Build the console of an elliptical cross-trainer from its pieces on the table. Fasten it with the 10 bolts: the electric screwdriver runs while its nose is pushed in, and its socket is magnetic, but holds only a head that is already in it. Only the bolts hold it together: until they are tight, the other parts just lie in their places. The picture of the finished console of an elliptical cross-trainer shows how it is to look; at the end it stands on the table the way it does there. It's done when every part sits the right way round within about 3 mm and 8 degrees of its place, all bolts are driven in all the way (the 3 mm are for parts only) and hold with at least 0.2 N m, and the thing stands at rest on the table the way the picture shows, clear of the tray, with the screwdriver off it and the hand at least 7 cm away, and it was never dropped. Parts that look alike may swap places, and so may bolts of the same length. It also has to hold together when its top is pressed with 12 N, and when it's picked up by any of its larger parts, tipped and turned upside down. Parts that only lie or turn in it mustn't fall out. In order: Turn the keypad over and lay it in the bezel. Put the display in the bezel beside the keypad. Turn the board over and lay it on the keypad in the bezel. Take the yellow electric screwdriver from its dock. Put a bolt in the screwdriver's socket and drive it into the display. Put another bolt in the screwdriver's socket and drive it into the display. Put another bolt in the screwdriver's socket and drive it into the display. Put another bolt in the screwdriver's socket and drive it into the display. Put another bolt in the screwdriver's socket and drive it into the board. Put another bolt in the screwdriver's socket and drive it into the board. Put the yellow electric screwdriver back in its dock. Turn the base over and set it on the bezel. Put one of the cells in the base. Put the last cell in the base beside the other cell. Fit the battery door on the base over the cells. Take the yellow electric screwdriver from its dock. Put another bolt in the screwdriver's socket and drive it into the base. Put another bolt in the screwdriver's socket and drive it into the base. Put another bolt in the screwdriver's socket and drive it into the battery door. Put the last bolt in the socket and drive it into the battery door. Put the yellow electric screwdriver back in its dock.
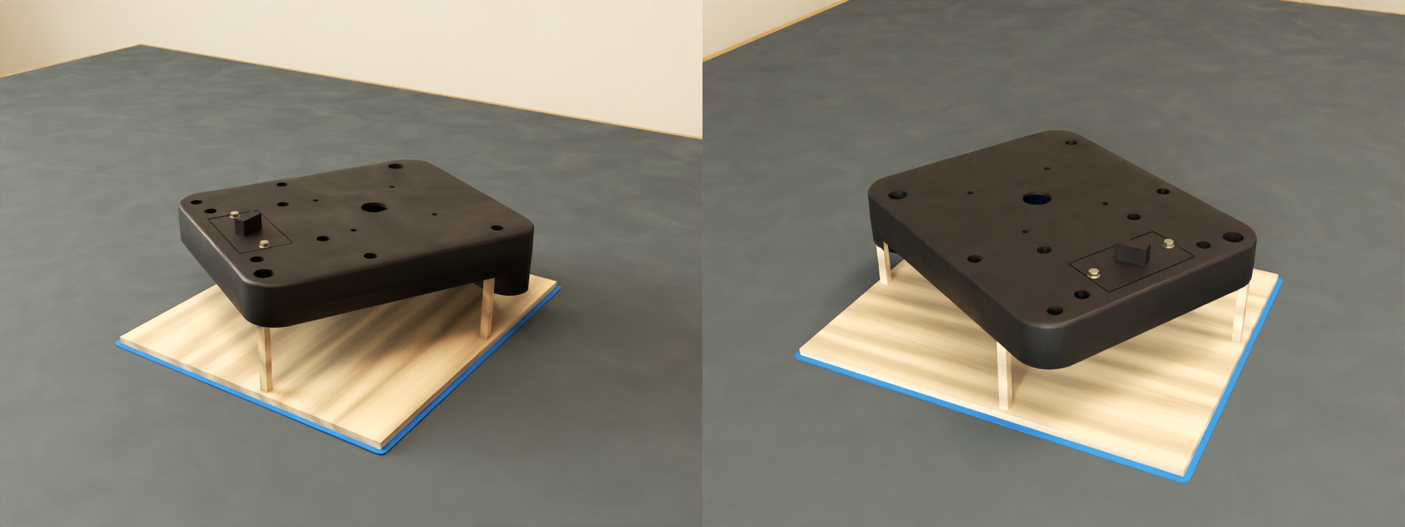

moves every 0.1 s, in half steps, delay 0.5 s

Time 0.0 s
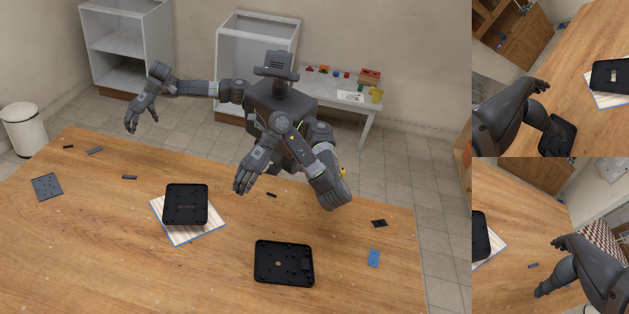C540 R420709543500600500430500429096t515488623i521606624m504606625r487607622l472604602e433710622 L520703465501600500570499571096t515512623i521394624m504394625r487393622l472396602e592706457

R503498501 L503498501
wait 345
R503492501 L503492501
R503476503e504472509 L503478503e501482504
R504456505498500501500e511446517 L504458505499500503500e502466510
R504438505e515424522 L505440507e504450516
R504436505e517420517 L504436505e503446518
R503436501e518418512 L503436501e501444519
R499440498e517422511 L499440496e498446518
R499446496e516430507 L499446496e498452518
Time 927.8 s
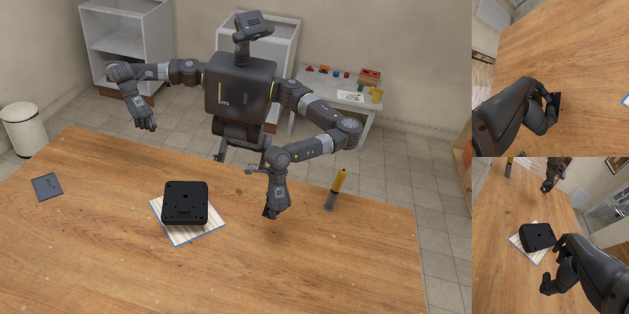C540 R423707534500600500569500428031t516516607i516578608m506544574r490540566l478539560e377690614 L539743467497596529485471594000t518464606i519446608m507455563r490457556l478458551e609685513

L411496507489540510500e453502481
L409498507488538509500
L408502509488538509500
L407504511487538511500
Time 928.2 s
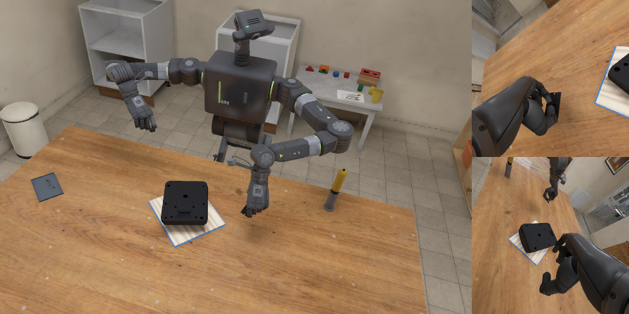C540 R423707534500600500569500428031t516516607i516578608m506544574r490540566l478539560e377689615 L521742468501597525513475596000t518464606i519446608m507455563r490457556l478458551e599686508

L407508511485538509500
L409510507482538510500e445514490
L409512507482538510500
L406516508483536513500
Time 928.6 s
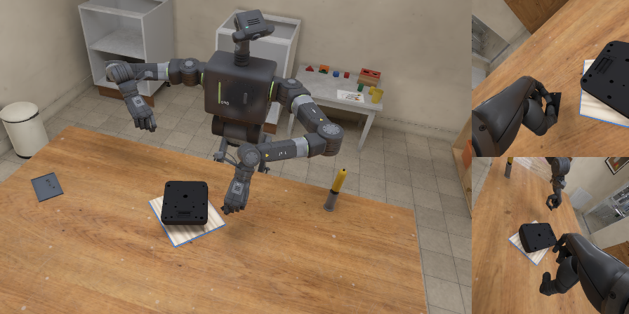C540 R423707534500600500569500428031t516516607i516578608m506544574r490540566l478539560e377690614 L503743469501598517539484591000t518464606i519446608m507455563r490457556l478458551e590687504

L409520510482534510500
L414520511482532510500e445522497
L433528510485526509500
L452540510490518508500
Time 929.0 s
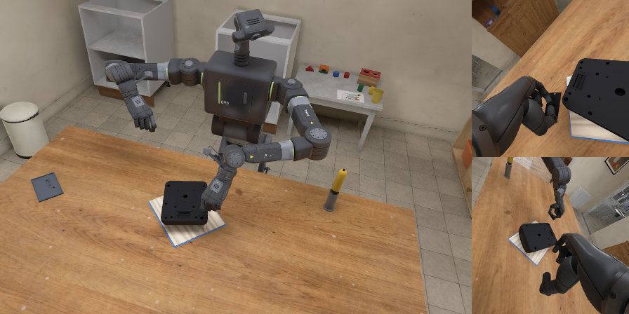C540 R423707534500600500569500428031t516516607i516578608m506544574r490540566l478539560e377689615 L485745470499600507562495579000t518464606i519446608m507455563r490457556l478458551e579690502

L475544506494510506500
L493538503
L503524502t500496499
hold
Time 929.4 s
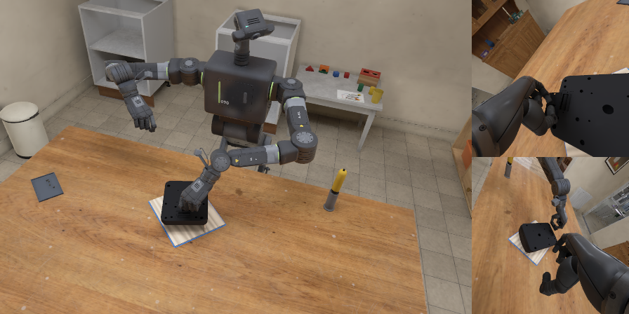C540 R423707534500600500569500428031t516516607i516578608m506544574r490540566l478539560e377689615 L468749472493600497577507563000t518464606i519446608m507455563r490457556l478458551e568694502

L502500501
Lt501495498i501506496
hold
hold
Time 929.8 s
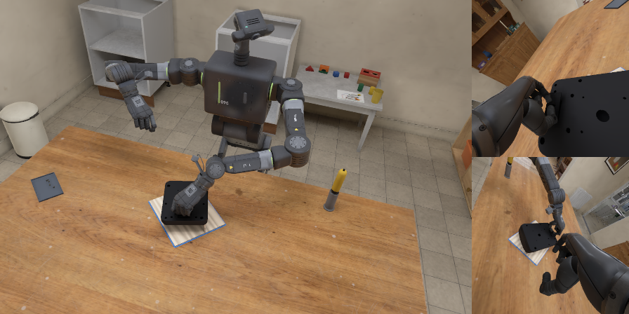C540 R423707534500600500569500428031t516516607i516578608m506544574r490540566l478539560e377689614 L464757472490599495580511559000t517464606i519446608m507455563r490457556l478458551e566700502

E495501
Li501506497 E475503
E443506
E408509
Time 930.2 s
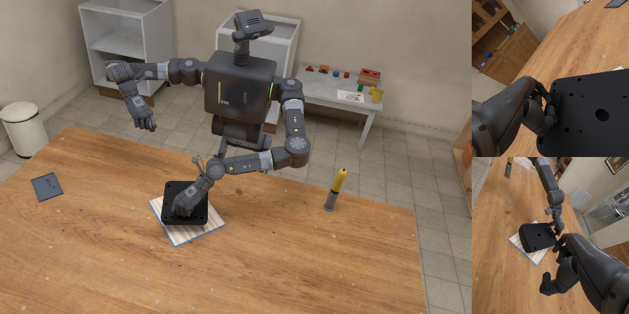C540 R423707534500600500569500428031t516516607i516578608m506544574r490540566l478539560e377689615 L464757472490599495580511559000t518464606i519446608m507455563r490457556l478458551e566700502

E382511
E370512
E374512
E394510
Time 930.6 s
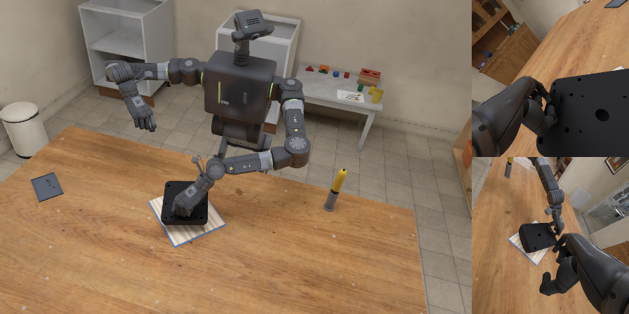C540 R423707534500600500569500428031t516516607i516578608m506544574r490540566l478539560e377689615 L464757472490599495580511560000t518464606i519446608m507455563r490457556l478458551e566700502

E429507
hold
hold
hold
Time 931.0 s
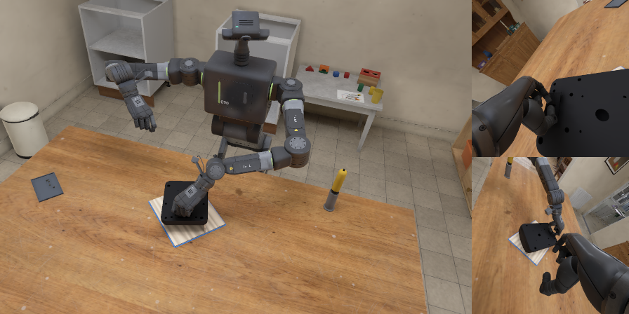C540 R423707534500600500569500428031t516516607i516578608m506544574r490540566l478539560e377689615 L464757472490599495580511560000t518464606i519446608m507455563r490457556l478458551e566700502

hold
hold
hold
hold
